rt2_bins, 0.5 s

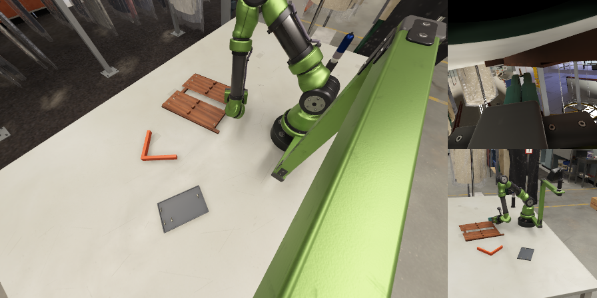R 323 -64 44, 49 -81 -33, 86 52 0, 6. Camera 19 448 528, 28 -38 -88, -80 -59 0

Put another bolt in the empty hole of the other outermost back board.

0 121 125 125 128 128 128 255
